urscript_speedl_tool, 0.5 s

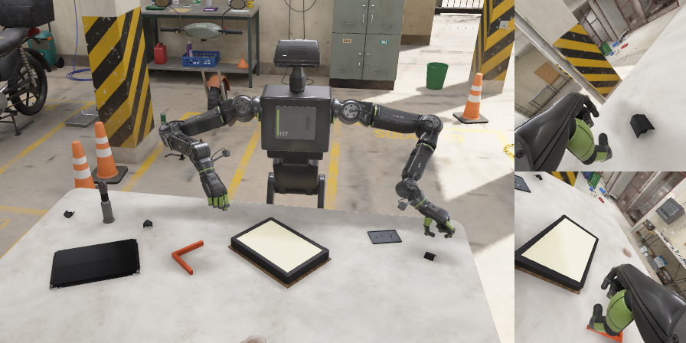R -150 994 1573, 0 100 0, 55 0 -84, 17, tips 17 24 106, 17 70 108, 6 44 74, -10 40 66, -21 39 59. L 666 1096 1514, 23 96 -16, -78 28 56, 20, tips 17 -23 106, 17 -71 108, 6 -43 74, -10 -40 66, -21 -39 60. Base. Camera 1147, 0 47 88, 100 1 0

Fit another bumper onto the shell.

speedl(in_tool([0.002, 0.002, -0.001, 0.00, 0.00, 0.00]), a=5) # right
rq_move(210) # right
set_thumb([0.000, 0.000, 0.000]) # right
set_index([0.000, 0.000, 0.000]) # right
set_middle([0.000, 0.000, 0.000]) # right
set_ring([0.000, 0.000, 0.000]) # right
set_little([0.000, 0.000, 0.000]) # right
speedl(in_tool([-0.001, 0.000, 0.000, 0.00, 0.00, 0.00]), a=5) # left
rq_move(203) # left
set_thumb([0.000, 0.000, 0.000]) # left
set_index([0.000, 0.000, 0.000]) # left
set_middle([0.000, 0.000, 0.000]) # left
set_ring([0.000, 0.000, 0.000]) # left
set_little([0.000, 0.000, 0.000]) # left
set_base([-0.003, -0.021, -0.135])
